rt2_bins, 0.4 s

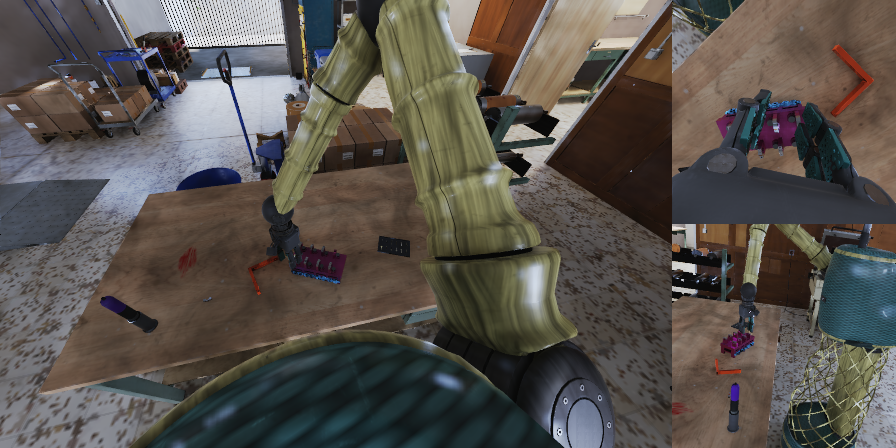R 597 -98 959, 0 0 -100, 91 41 0, 44. Base. Head -27 47. Camera 121 -37 1616, 61 -31 -73, -45 -89 0

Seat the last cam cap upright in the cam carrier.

0 130 135 126 128 128 128 155 128 128 128 128 128
